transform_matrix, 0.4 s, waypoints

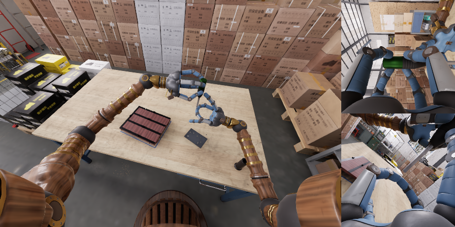R 627 -159 258, 33 92 19, 94 -34 0, 0, tips 0 -7 162, 134 0 166, 0 8 162, -135 0 167. L 627 -156 439, -12 -99 -1, -71 10 -70, 42, tips 0 32 177, 32 1 177, -1 -29 177, -30 -1 177. Base. Head 0 50. Camera 113 -1 835, 64 0 -77, 0 -100 0
right matrix: -0.068 0.941 0.331 0.627 -0.176 -0.338 0.925 -0.159 0.982 0.004 0.189 0.258; gripper: 0.000; thumb: 0.000 -0.007 0.162; index: 0.134 0.000 0.166; middle: 0.000 0.008 0.162; ring: -0.135 0.000 0.167
left matrix: -0.693 -0.711 -0.121 0.627 0.075 0.096 -0.993 -0.156 0.717 -0.697 -0.014 0.439; gripper: 0.042; thumb: 0.000 0.032 0.177; index: 0.032 0.001 0.177; middle: -0.001 -0.029 0.177; ring: -0.030 -0.001 0.177
base: 0.000 0.000 0.000
head: 0.001 0.874

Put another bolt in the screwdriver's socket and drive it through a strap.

right matrix: -0.070 0.940 0.334 0.627 -0.173 -0.341 0.924 -0.159 0.982 0.006 0.187 0.258; thumb: 0.000 -0.006 0.162; middle: 0.000 0.006 0.160; ring: -0.134 0.000 0.167
left matrix: -0.693 -0.711 -0.121 0.627 0.075 0.096 -0.993 -0.156 0.717 -0.697 -0.013 0.440; gripper: 0.028; thumb: -0.003 0.009 0.165; index: 0.000 -0.018 0.157; middle: 0.018 0.003 0.156; ring: 0.002 0.018 0.157
head: -0.002 0.875
